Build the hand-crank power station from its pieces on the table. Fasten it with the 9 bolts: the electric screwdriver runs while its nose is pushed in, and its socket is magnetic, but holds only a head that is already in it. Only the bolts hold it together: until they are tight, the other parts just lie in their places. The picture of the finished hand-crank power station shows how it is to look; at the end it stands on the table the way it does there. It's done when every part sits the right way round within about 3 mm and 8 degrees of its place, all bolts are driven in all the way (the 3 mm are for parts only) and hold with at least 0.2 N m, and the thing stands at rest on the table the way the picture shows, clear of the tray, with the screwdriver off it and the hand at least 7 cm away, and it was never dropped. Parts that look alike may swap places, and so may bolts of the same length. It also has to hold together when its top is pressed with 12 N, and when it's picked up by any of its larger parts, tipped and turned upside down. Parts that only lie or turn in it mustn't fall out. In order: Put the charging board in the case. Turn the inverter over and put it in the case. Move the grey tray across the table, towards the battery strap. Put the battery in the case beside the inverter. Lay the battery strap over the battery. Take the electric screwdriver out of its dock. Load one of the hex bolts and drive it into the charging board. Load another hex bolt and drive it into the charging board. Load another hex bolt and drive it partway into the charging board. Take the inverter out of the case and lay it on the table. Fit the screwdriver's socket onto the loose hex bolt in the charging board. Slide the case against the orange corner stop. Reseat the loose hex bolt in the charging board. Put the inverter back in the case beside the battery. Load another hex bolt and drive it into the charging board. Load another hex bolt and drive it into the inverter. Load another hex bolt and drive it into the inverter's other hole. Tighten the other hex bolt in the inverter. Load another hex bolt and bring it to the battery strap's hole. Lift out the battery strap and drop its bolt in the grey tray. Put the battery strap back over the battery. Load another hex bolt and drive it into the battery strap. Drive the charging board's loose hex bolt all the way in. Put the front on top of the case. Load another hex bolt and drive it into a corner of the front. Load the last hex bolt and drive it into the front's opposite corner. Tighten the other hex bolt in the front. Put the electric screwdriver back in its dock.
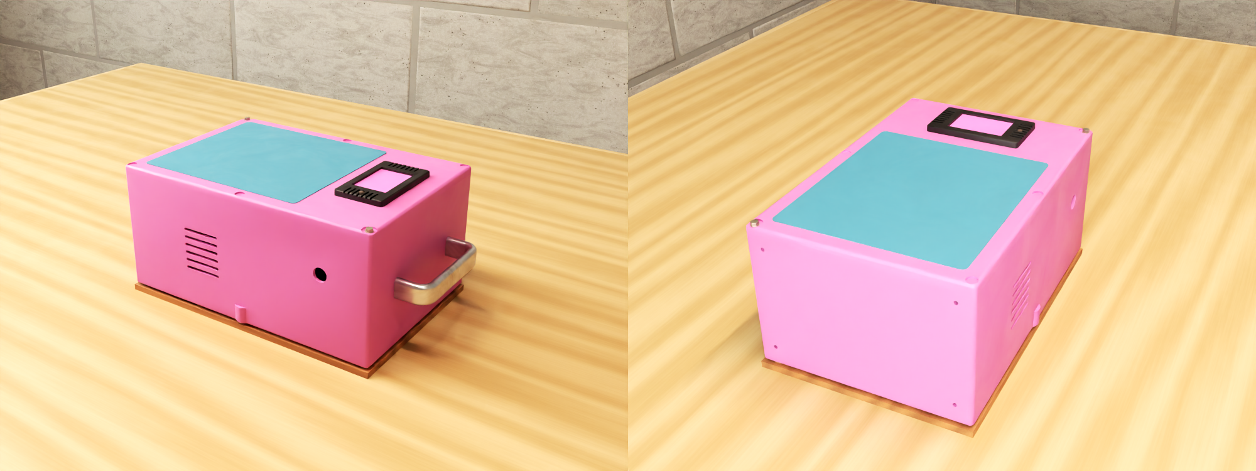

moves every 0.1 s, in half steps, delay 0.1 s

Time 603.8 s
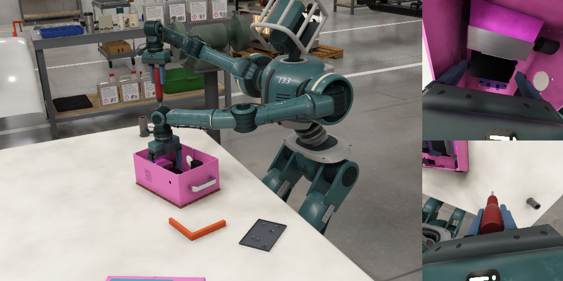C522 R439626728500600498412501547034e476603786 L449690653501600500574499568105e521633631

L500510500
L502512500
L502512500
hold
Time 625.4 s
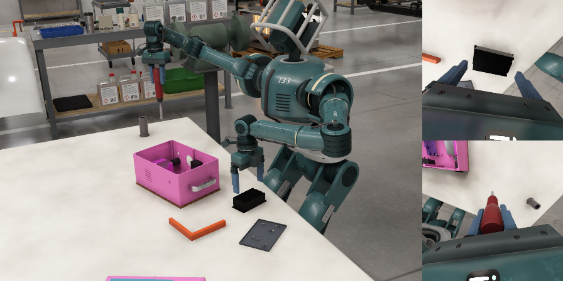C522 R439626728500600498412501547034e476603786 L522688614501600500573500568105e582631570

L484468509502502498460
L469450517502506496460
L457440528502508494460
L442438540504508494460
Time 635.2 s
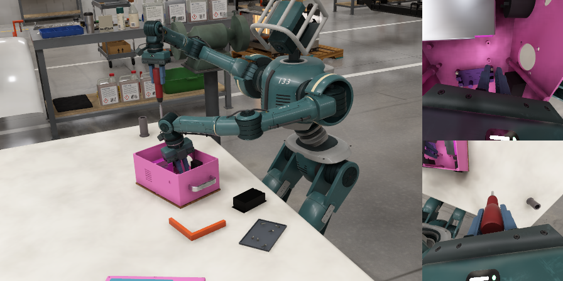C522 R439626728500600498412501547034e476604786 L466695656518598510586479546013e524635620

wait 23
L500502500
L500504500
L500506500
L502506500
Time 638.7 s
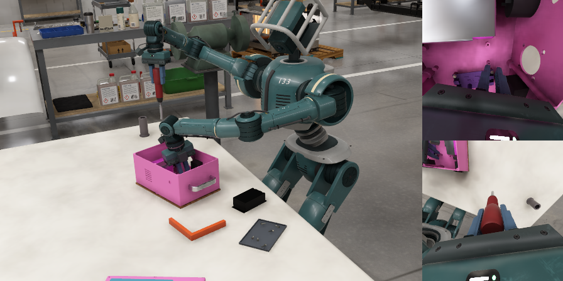C522 R439626728500600498412501547034e476604786 L466698657518598510586480546013e524637620

hold
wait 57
L500500500500500500487
hold
hold
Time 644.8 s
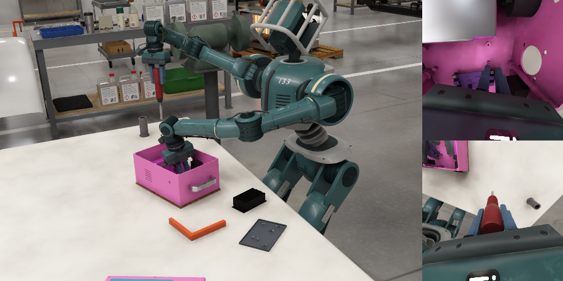C522 R439626728500600498412501547034e476604786 L466698657518598510586479546009e524637620

hold
hold
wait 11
L500500500500494502500
L500500500500490502500
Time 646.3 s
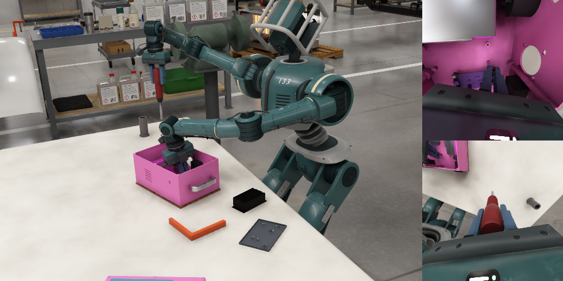C522 R439626728500600498412501547034e476604786 L466698657518598510586479546006e524637620

L498500500502486500500
L498500500502486500500
L498500500500486500500
L500500500500486502500
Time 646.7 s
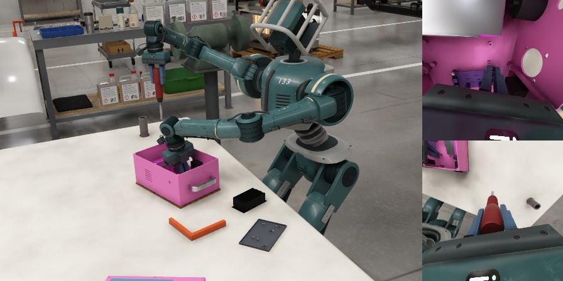C522 R439626728500600498412501547034e476604786 L466698657517598512581480554006e524637619

L500500500500484502500
L498500500500486500500
L500500500502492500500
L500500500502496500500
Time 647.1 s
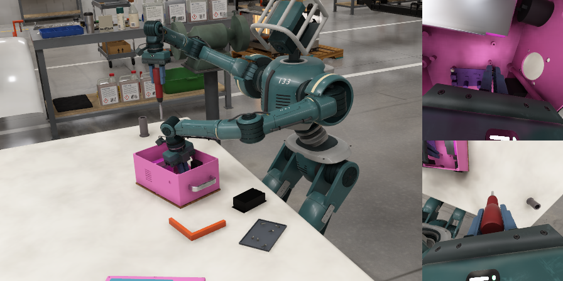C522 R439626728500600498412501547034e476604786 L466698657515598513575480562006e525637618

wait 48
L500498500
hold
hold
hold
hold
hold
hold
hold
hold
hold
hold
hold
hold
hold
L500498500500498500500
L500498500500496500500
L500498500500494500500
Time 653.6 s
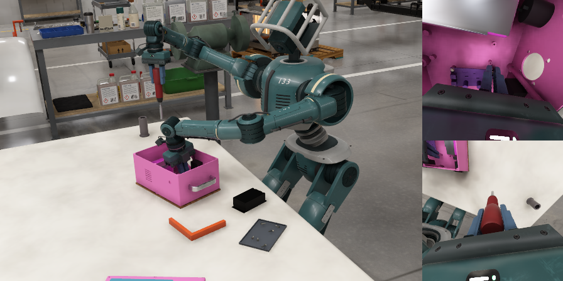C522 R439626728500600498412501547034e476604786 L466698657515598514575480563006e525637617

hold
L498498500500496500500
L500498500500494500500
hold
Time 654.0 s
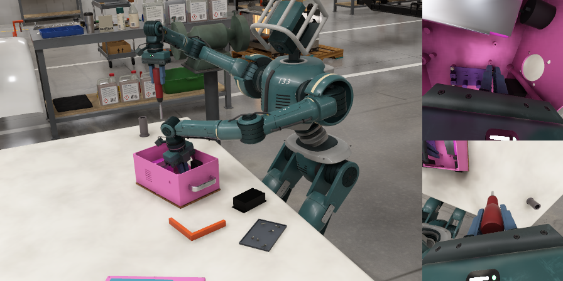C522 R439626728500600498412501547034e476604786 L466698657515598514572480566006e525637617

L500498500500496500500
L500498500500494500500
hold
L500498500502496500500
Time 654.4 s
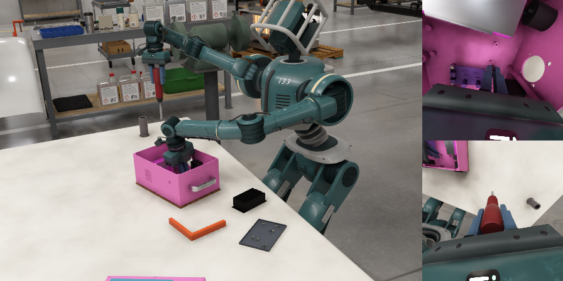C522 R439626728500600498412501547034e476604786 L466698656514598514570480569006e525637617

L500498500502494500500
hold
L500498500500496502500
L500498500500494502500
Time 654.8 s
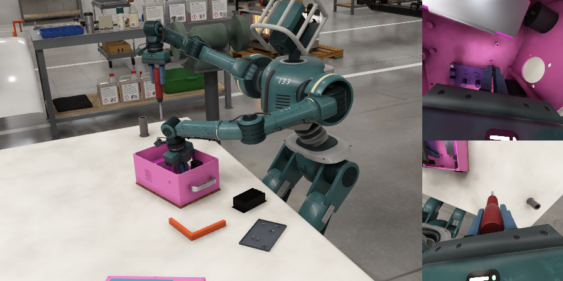C522 R439626728500600498412501547034e476604786 L465698656514598515568480571006e526637616

hold
hold
hold
hold
hold
L500498500
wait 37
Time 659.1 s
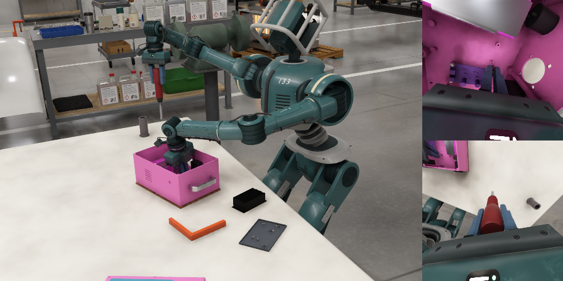C522 R439626728500600498412501547034e476604786 L465698656513598515566480573006e526637616

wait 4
L500498500500498500500
L498498500500496500500
L500498500500496500500
L500498500502494500500
L500498498502494500500
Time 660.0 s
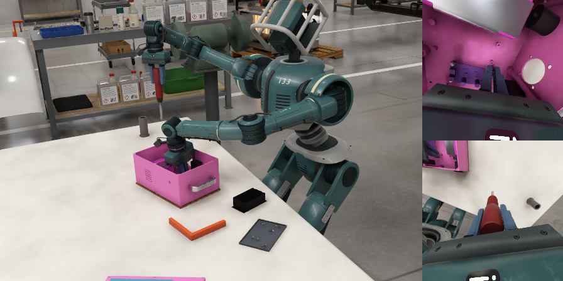C522 R439626728500600498412501547034e476604786 L465698656513598515564480574006e526637616

L500498498500496500500
L500498498500496500500
L500498498500494500500
L500498498500494500500
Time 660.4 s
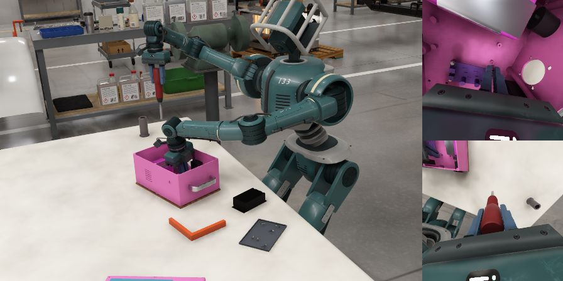C522 R439626728500600498412501547034e476604786 L465698656512598516562480576006e526638615

L500498498500496500500
L500498498500496500500
L498498498500494500500
hold
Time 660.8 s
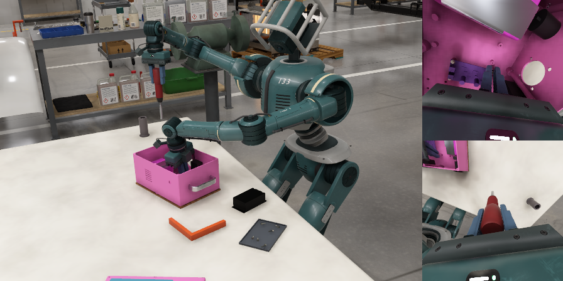C522 R439626728500600498412501547034e476604786 L465698656512598517559480578006e526638615

hold
hold
hold
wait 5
L498498500500500502514
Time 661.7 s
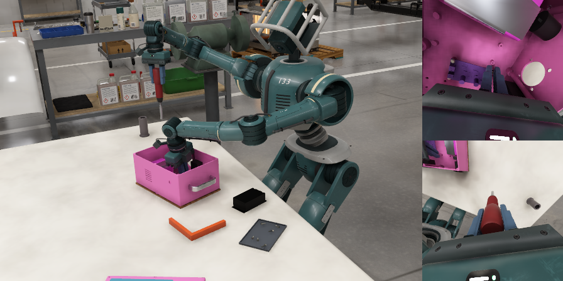C522 R439626728500600498412501547034e476604786 L465698656512598517558479579006e526638615

L498498500500500502505
hold
L502500500
hold
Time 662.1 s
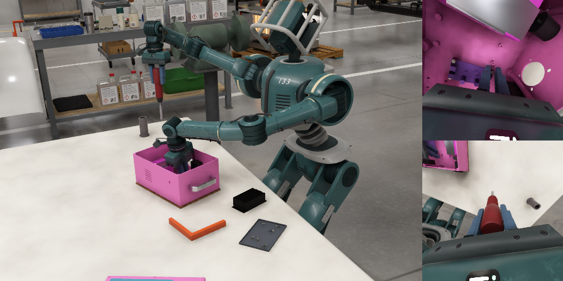C522 R439626728500600498412501547034e476604786 L465698656511598517558480579011e526637614

hold
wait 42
L500500500500502500500
L500500500498512502500
L502500502498524502500
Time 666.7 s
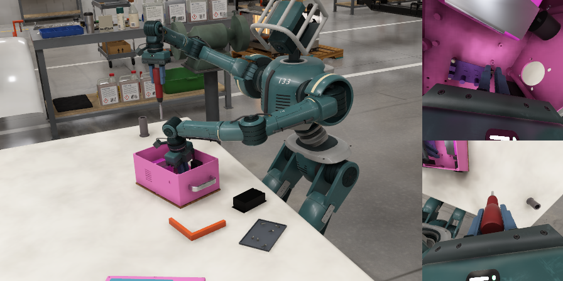C522 R439626728500600498412501547034e476604786 L465698656511598517559480578011e526638614

L502498502498530502500
L502498502498532502500
L502498502500532500500
L502500502500532500500
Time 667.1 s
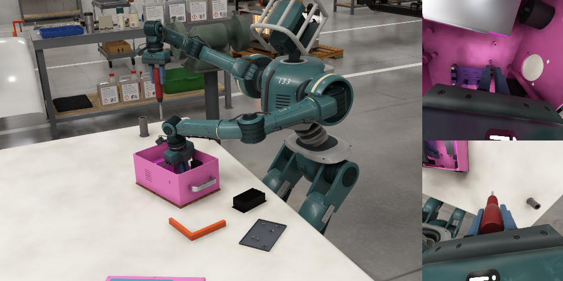C522 R439626728500600498412501547034e476604786 L466698657513598512575482564011e526637616

L502500502500534500500
L502500500500530500500
L502500498500522500500
L504500500500512500500
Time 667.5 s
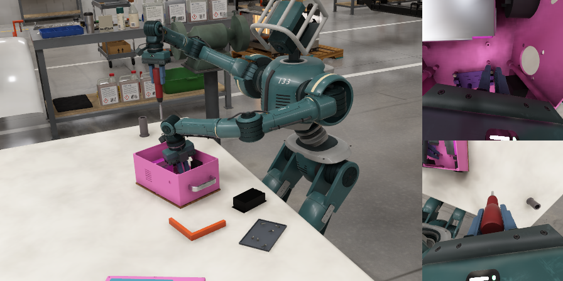C522 R439626728500600498412501547034e476604786 L466698657516598509587482545011e524636619

hold
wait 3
L502500500500502502500
hold
hold
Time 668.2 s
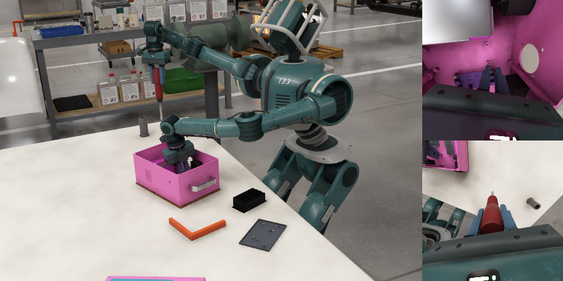C522 R439627728500600498412501547034e476604786 L466698657517598509588481543011e524636619

hold
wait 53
L502500502500498502500
L500500502502494500500
L500500502502490498500
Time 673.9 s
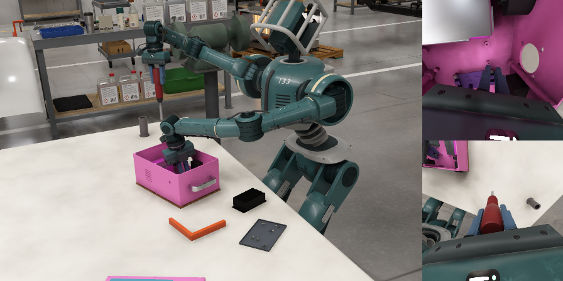C522 R439626728500600498412501547034e476604786 L466698657517598508588481543011e524636619

L500500500500486500500
L500500500500488502500
hold
L500500500500498500500
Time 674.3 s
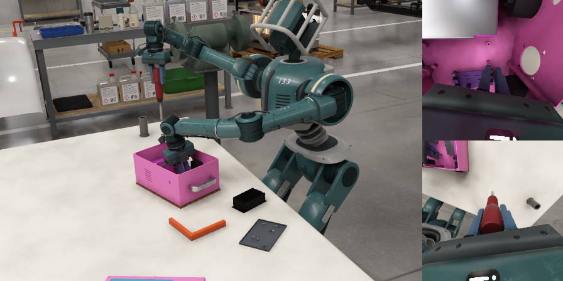C522 R439626728500600498412501547034e476604786 L466698657516598511585481550011e525637619

hold
hold
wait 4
L500498500500500500489
hold
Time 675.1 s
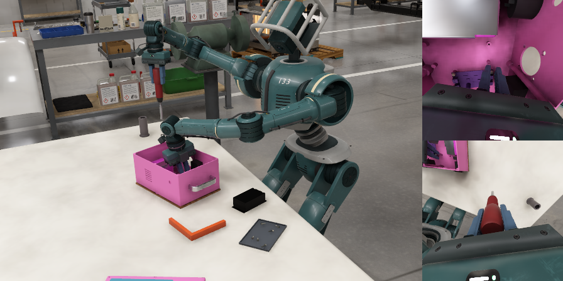C522 R439626728500600498412501547034e476604786 L466698657516598511584481550010e525637619

hold
L500500500
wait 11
L500500500500496500500
L500500500500492500500
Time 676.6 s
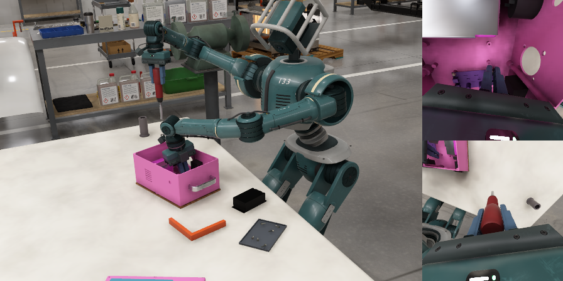C522 R439626728500600498412501547034e476604786 L466698657516598511584481550005e524637619

L500500500500492500500
L500500500502492500500
L500500500502490500500
L498500500500490500500
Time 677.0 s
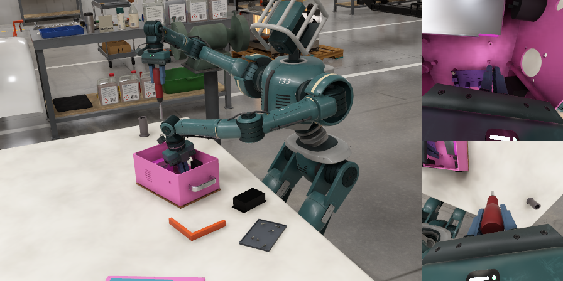C522 R439626728500600498412501547034e476604786 L466697657516598512581480555005e525637618

L498500498500490500500
L498500498500490500500
hold
L500500498500498502500
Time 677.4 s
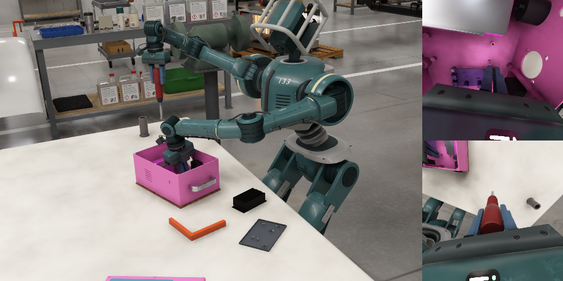C522 R439626728500600498412501547034e476604786 L466697657515598513577480561005e525637618

hold
hold
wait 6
L500500498500500500500
L500500498500496500500
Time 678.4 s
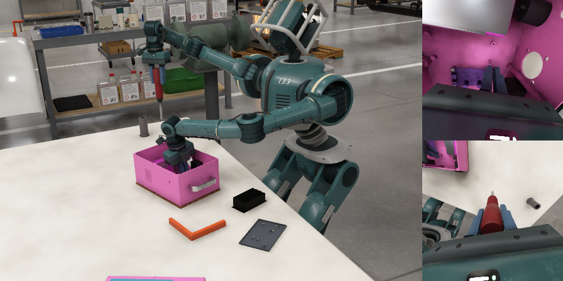C522 R439626728500600498412501547034e476604786 L466697657515598513576480562005e525637617

L500500498500492500500
L498502498500492500500
L498502500500492500500
L500504502500490500500
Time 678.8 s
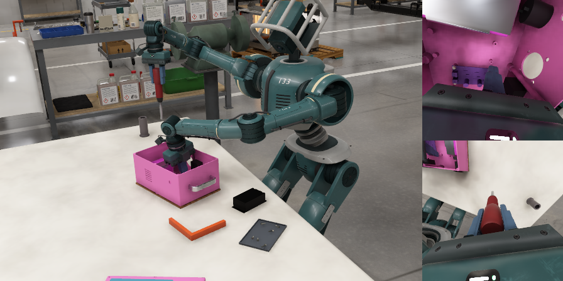C522 R439626728500600498412501547034e476604786 L465697656514598514573480565000e525637616

L500500500500500500500
hold
hold
hold
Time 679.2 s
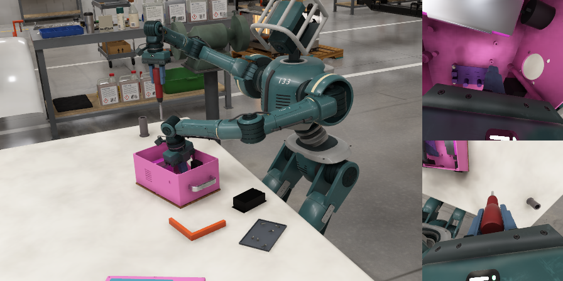C522 R439627728500600498412501547034e476604786 L465697656514598514572480566000e525637616

hold
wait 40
L500500500500500500514
L500500500500500500512
hold
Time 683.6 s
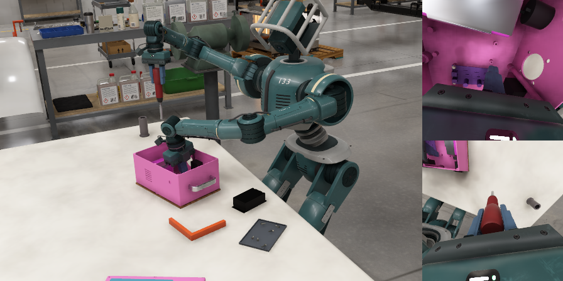C522 R439626728500600498412501547034e476604786 L465697656514598514572480566000e525637617

hold
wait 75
L500498500
L500494500
L498486498
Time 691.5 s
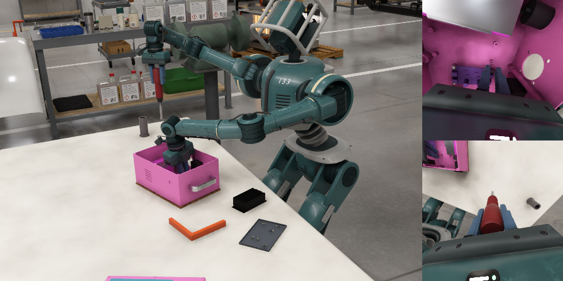C522 R439626728500600498412501547034e476604786 L465697656514598514572480566012e525637617

L496476496
L494462494
L492448492
L490436492
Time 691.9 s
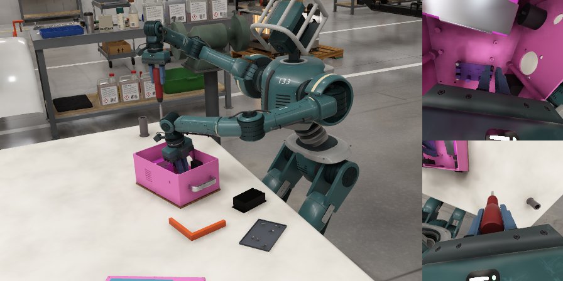C522 R439626728500600498412501547034e476604786 L465692655514598514572480566012e525634616

L490428490
L490426488
L494428488
L507438482
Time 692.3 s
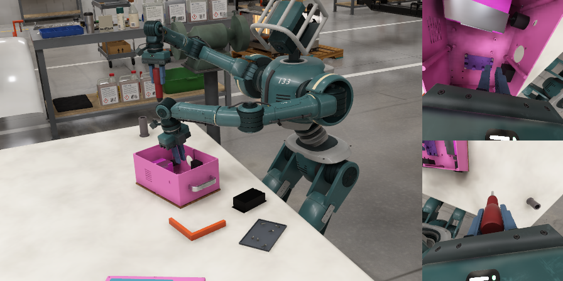C522 R439626728500600498412501547034e476604786 L462678653514598514572480566012e524627617

L525452473498500502500
L545470462496500504500
L568484452496500506500
L580494449496500506500
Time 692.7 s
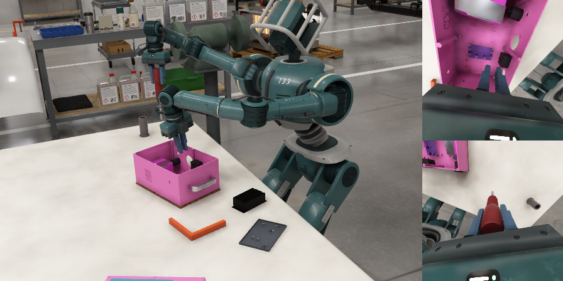C522 R439626728500600498412501547034e476604786 L467667648512598512573483566012e528621609

L584500445494500504500
L586500445494500504500
L586498445496500504500
L588498445496500506500
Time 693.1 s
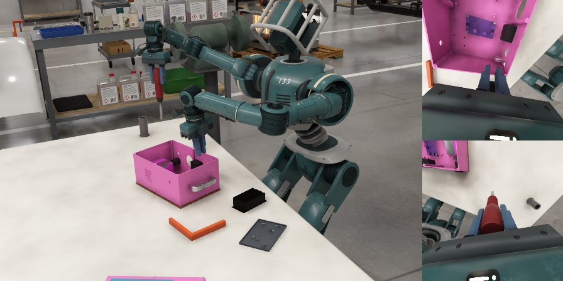C522 R439626728500600498412501547034e476604786 L484666637508599508573489567012e542621591

L588504445494500504500
L588506445494500504500
L586502443496500504500
L582496445496500504500
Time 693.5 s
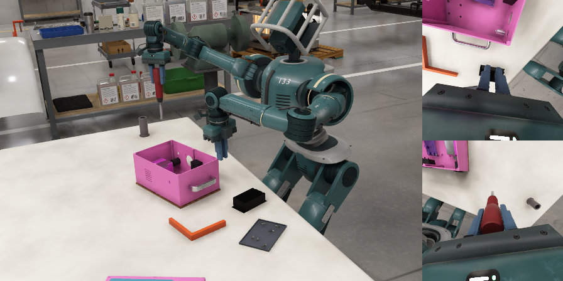C522 R439626728500600498412501547034e476604786 L503666625503600504574495567012e560622577

L576496453494500504500
L563496462496500504500
L545498474498500502500
L525500483
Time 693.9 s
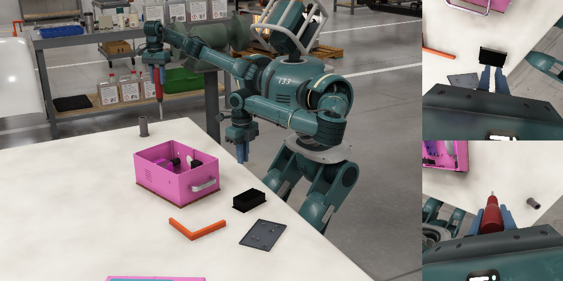C522 R439626728500600498412501547034e476604786 L519666615499600501574500567012e579622570

hold
L502500498
hold
hold
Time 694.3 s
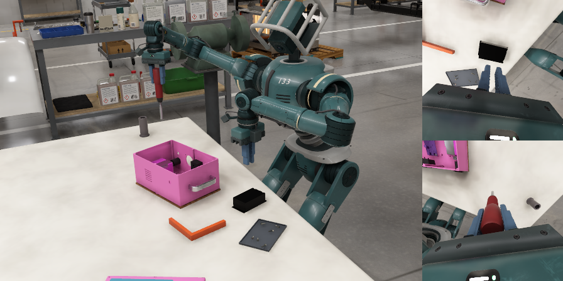C522 R439626728500600498412501547034e476604786 L522665613499600501574500567012e583623570

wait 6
R502498494500502500500
R507498482500506500500e500486494
R513498460500514500500
R524498439500526498500
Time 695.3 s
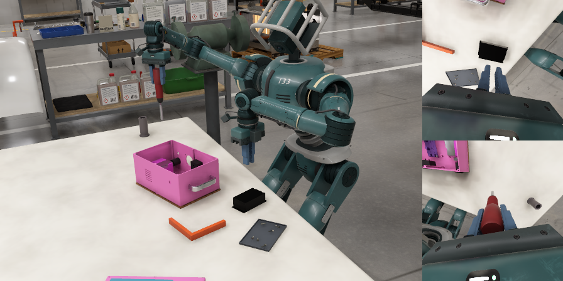C522 R440627726500600498413501549034e476603785 L522665613500600500574500567012e583622570

R531500417500534498500e488470456
R538500401500538498500
R542500391498540498500
R540504391498540498500
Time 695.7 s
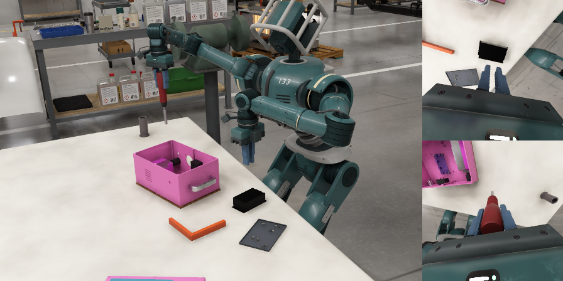C522 R446627710501600499426502568034e473597776 L522666613500600500574500567012e583623570

R538506393498540498500
R538504393500540498500e493466418
R538500395500540498500
R538500393500542498500
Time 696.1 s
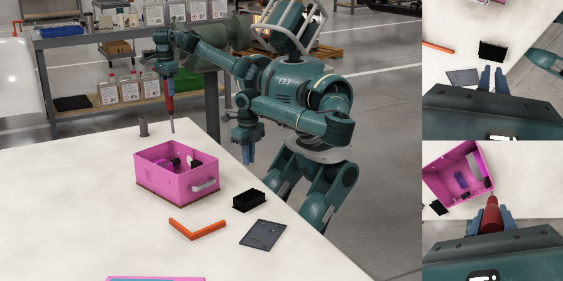C522 R454628687502600498449503586034e470591760 L522665613500600500574500567012e583623570

R538504395498540498500
R536508399498538498500
R529518415500532500500
R522532439500524500500
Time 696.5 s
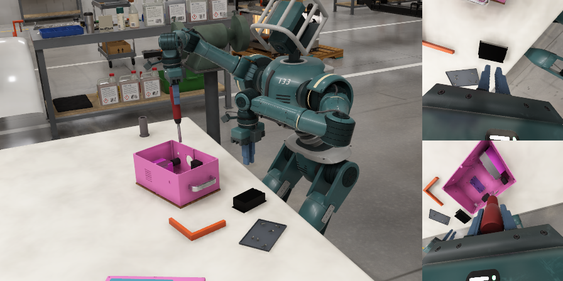C522 R462629665503600498476503597034e471586741 L522666613500600500574500567012e583623570

R513548464500514500500
R506562488500506498500
R502566498
R500564500
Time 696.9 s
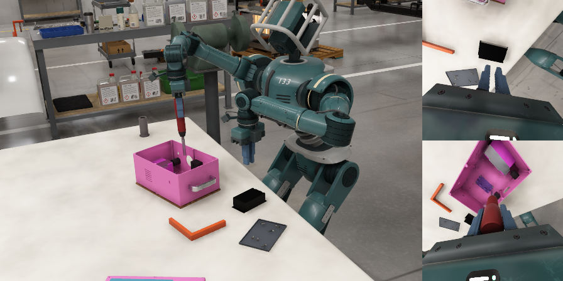C522 R465639656503600498488502599034e470588733 L522666613500600500574500567012e583623570

R502556498
R502548500
R502540502
R502530502
